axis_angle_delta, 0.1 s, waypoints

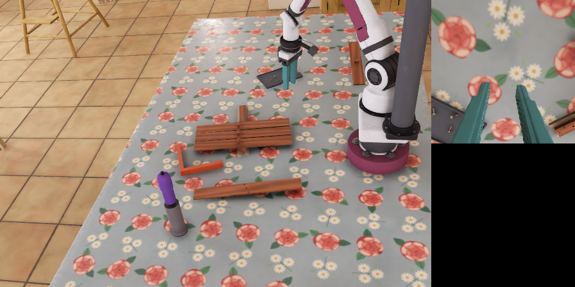R 280 -264 77, 7 -3 -100, 49 87 1, 32. Camera 111 1071 959, 26 -73 -64, -97 -22 -14

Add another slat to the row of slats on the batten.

position: -10.1 -11.2 -0.1; rotation: -0.01 0.02 -1.00 26.1
